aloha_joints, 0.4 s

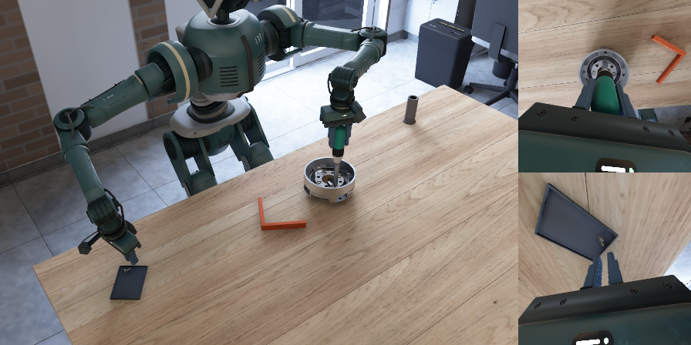R joints -24 80 11 82 -85 81 68, 322 -561 40, -4 22 -97, -99 -16 0, 12. L joints 94 26 -87 93 -86 95 43, 467 76 207, 0 1 -100, -42 -91 -1, 34. Torso joints 356. Base. Camera 1354 -945 1130, -61 50 -61, 64 77 -2
[1.641, 0.447, -1.523, 1.632, -1.503, 1.651, 0.753, 0.31, -0.420, 1.402, 0.196, 1.430, -1.478, 1.405, 1.190, 0.11, 0.356, 0.000, 0.000, 0.000]

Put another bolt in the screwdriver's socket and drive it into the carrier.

[1.628, 0.448, -1.531, 1.635, -1.516, 1.638, 0.754, 0.14, -0.423, 1.401, 0.200, 1.431, -1.479, 1.406, 1.190, 0.11, 0.356, 0.000, 0.000, 0.000]
